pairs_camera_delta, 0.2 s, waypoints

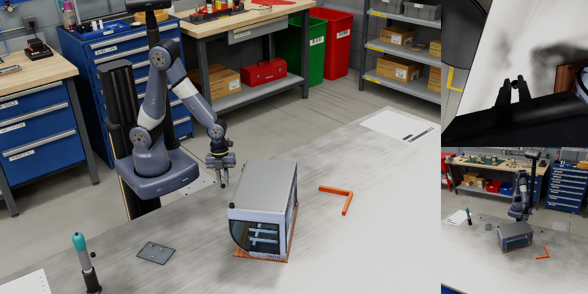R 11 143 1827, 11 94 33, 98 -3 -22, 16. Base. Camera 1088, -9 -86 -50

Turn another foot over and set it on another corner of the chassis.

position x=+11 y=-30 z=-28 rotation rx=+9.9 ry=+7.4 rz=-3.6 grip=-3 | base forward=+0 left=+0 turn_left=+0.0
